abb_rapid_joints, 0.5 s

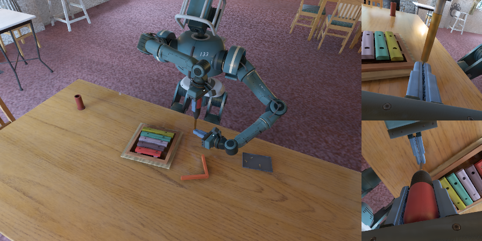R joints 117 -11 -99 75 -61 85 7, 375 138 1016, -1 -2 -100, 97 -25 0, 35. L joints 47 59 -73 92 155 -70 72, 377 147 854, -25 -96 -15, -97 25 0, 1. Torso joints 334. Base. Camera 1203 427 1718, -67 -30 -67, -43 90 3
T_ROB_R: MoveAbsJ [117.0,-10.7,-98.6,75.4,-60.8,85.3,6.9], vmax, fine, tool0;
T_ROB_R: g_MoveTo 34.9;
T_ROB_L: MoveAbsJ [47.2,58.8,-73.1,91.7,154.9,-69.6,72.3], vmax, fine, tool0;
T_ROB_L: g_MoveTo 1.3;
Set_torso [334.4];
Set_base [0.0,0.0,0.0];

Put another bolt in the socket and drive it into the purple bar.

T_ROB_R: MoveAbsJ [115.0,-10.5,-96.2,75.5,-63.8,87.1,-11.9], vmax, fine, tool0;
T_ROB_R: g_MoveTo 0.0;
T_ROB_L: MoveAbsJ [47.2,58.8,-73.1,91.7,154.8,-69.6,72.3], vmax, fine, tool0;
T_ROB_L: g_MoveTo 0.0;
